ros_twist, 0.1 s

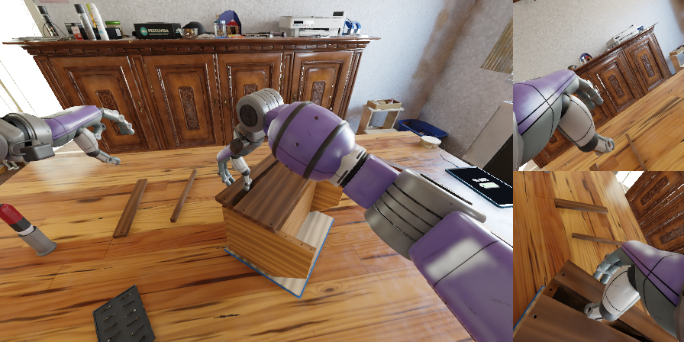R 577 98 215, -5 -18 -98, 50 85 -18, 43, tips 15 18 124, 23 76 125, 7 75 125, -10 40 66. L 538 350 340, 52 -13 -85, -85 0 -52, 59, tips 15 -10 124, 24 -84 125, 6 -84 125, -10 -40 66. Base. Head 6 37. Camera 174 9 564, 80 8 -60, 10 -100 0

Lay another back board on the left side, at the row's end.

right_twist: {linear: {x: -0.007, y: -0.010, z: 0.009}, angular: {x: -0.22, y: 0.28, z: 0.19}}
right_gripper: {position: 0.043}
right_thumb: {thumb_x: 0.000, thumb_y: 0.000, thumb_z: 0.000}
right_index: {index_x: 0.000, index_y: 0.000, index_z: 0.000}
right_middle: {middle_x: 0.000, middle_y: 0.000, middle_z: 0.000}
right_ring: {ring_x: 0.000, ring_y: 0.000, ring_z: 0.000}
left_twist: {linear: {x: 0.000, y: 0.000, z: 0.000}, angular: {x: 0.00, y: 0.00, z: 0.00}}
left_gripper: {position: 0.059}
left_thumb: {thumb_x: 0.000, thumb_y: 0.000, thumb_z: 0.000}
left_index: {index_x: 0.000, index_y: 0.000, index_z: 0.000}
left_middle: {middle_x: 0.000, middle_y: 0.000, middle_z: 0.000}
left_ring: {ring_x: 0.000, ring_y: 0.000, ring_z: 0.000}
cmd_vel: {linear: {x: 0.000, y: 0.000}, angular: {z: 0.00}}
head: {pan: 0.00, tilt: 0.00}
